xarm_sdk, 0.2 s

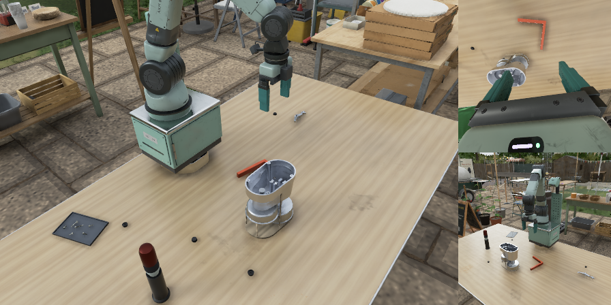R 352 100 338, 0 0 -100, 0 100 0, 94. Camera 862 -647 848, -54 57 -62, 75 66 -5
arm.set_servo_cartesian([352.4, 100.1, 337.7, 179.9, 0.1, -179.9])
arm.set_gripper_position(850)

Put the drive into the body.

arm.set_servo_cartesian([349.7, 108.0, 345.7, 181.1, 1.4, -174.9])
arm.set_gripper_position(488)
